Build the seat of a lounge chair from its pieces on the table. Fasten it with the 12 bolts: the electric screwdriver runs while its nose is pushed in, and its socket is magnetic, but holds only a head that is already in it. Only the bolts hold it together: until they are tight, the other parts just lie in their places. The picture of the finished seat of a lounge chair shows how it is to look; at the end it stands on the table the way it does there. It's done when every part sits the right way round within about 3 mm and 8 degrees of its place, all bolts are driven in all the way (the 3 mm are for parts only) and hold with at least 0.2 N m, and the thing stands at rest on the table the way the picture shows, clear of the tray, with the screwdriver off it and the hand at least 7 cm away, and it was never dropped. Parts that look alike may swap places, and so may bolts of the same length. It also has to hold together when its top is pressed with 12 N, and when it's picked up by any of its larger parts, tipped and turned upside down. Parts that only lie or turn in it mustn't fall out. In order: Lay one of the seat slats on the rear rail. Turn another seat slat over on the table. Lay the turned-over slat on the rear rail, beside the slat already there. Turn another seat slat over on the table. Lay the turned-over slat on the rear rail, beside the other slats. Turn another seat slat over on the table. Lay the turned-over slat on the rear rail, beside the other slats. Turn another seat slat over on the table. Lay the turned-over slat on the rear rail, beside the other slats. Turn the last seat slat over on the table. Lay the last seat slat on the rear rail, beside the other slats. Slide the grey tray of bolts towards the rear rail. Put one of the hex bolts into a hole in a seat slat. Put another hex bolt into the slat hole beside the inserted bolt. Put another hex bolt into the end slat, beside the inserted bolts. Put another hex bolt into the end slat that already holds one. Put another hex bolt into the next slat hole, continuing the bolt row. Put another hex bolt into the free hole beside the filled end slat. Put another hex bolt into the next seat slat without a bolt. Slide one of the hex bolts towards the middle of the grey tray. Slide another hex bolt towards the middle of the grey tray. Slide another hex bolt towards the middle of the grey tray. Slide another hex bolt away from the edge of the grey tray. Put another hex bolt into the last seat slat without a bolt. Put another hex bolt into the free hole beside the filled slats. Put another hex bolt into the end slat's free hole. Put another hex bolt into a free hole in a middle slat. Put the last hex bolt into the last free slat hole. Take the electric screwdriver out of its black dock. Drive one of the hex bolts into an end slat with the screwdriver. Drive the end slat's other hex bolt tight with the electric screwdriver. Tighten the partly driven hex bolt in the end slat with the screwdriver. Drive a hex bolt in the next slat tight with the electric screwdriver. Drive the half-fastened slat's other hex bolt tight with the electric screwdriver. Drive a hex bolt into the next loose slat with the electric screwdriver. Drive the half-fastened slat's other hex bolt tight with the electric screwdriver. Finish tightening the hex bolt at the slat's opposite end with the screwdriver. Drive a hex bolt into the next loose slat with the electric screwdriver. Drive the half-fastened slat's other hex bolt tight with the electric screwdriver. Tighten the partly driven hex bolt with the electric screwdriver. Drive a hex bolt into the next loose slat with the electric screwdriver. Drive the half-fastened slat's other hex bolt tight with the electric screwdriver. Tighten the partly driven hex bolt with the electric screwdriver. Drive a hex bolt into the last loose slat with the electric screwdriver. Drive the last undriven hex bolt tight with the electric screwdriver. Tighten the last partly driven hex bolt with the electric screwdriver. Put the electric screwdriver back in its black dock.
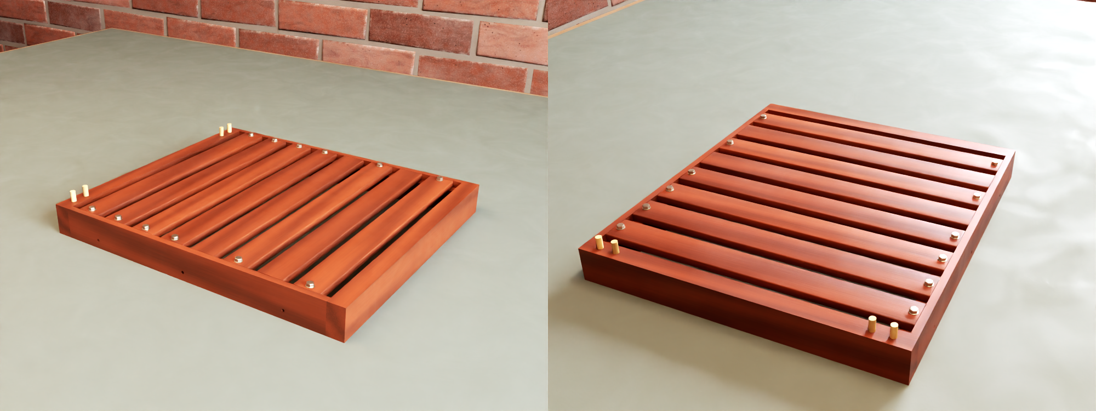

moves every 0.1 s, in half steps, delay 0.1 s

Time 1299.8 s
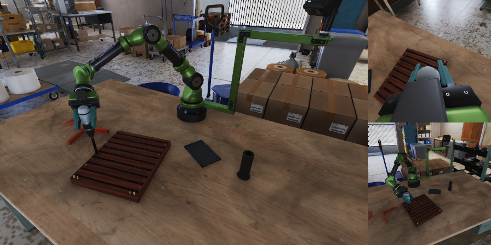C533 R413600394520558421403500475041e465535472

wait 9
R500508500
R500506500
R500504500
R502500501
R509500500501500507500
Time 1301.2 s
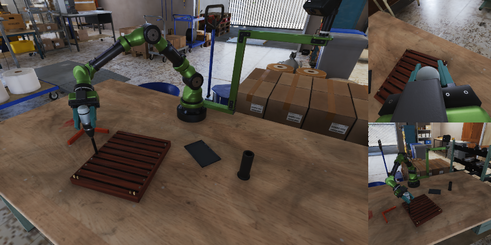C533 R413599394520558421403500476041e465534472

R517506498502500513500
R527510496505500521500
R535514494506500528500
R538516493506500531500
R537514490508500532500
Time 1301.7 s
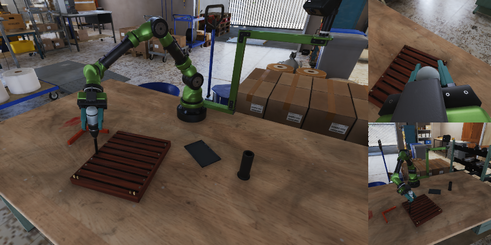C533 R420601393509564423405483475041e472529473

R533512493507500529500
R527510496506500523500
R519504499503500515500
R512494499
R519484494501500498500
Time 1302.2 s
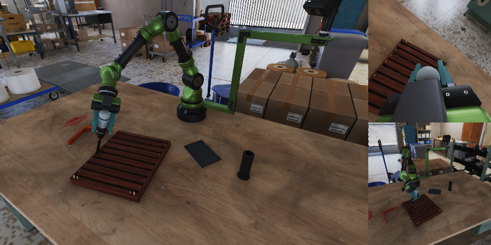C533 R428603391495567426410466474041e482523475

R533484488499498493500
R553484481498498487500
R570482474497500485500
R579484472496500482500
R580486470495500479500
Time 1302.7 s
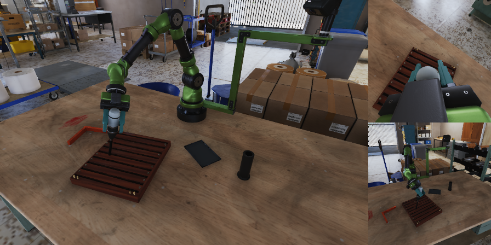C533 R442598386503566425407475475041e488521476

R580486470496500478500
R580488468495500479500
R579488472495500479500
R576486477497500480500
R564488482497500485500
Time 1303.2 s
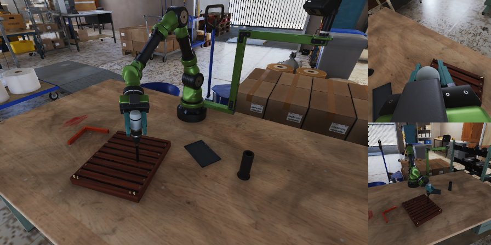C533 R464595378516561422403494476041e493519476

R543492487497500489500
R522496493
hold
hold
hold
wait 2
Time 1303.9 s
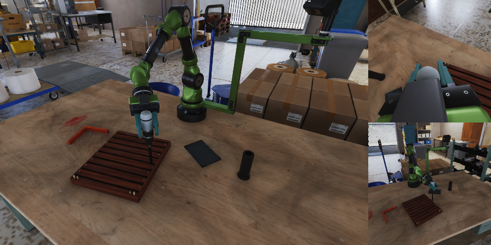C533 R472594376520558421403500476041e495518477

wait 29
R502502501
R502506501
R502510501
R501512503501500498500
R501510503
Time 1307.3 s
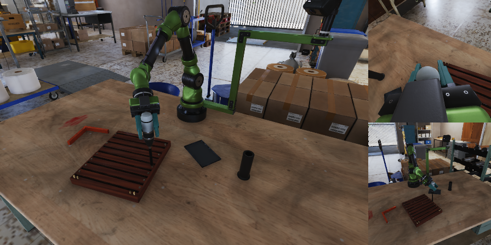C533 R472596376520558421403500476041e495519476

R502504501
R502502501
hold
hold
R500500500
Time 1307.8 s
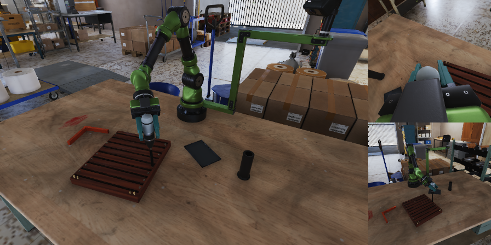C533 R473597376520558421403500476041e494519476

hold
R499500502
hold
R500500500
hold
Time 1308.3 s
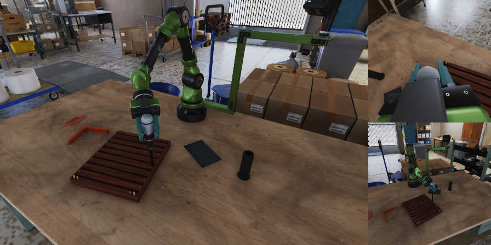C533 R473597376520558421403501476041e494519476

hold
hold
hold
hold
hold
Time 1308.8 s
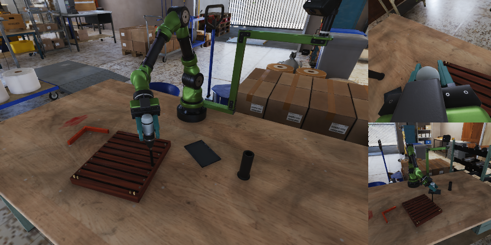C533 R473597376520558421403500476041e494519475

R500502500
hold
hold
R500504500
hold
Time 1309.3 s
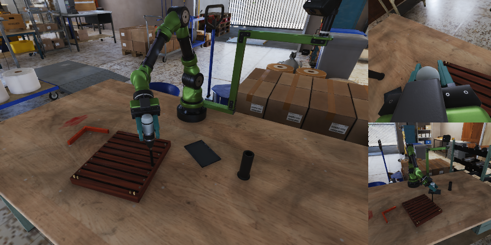C533 R473598376520558421403500476041e494519475

hold
hold
hold
hold
hold
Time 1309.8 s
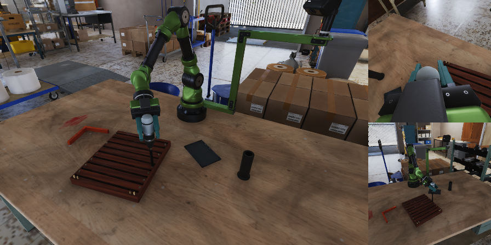C533 R473598376520558421403501476041e494519475

hold
hold
hold
hold
hold
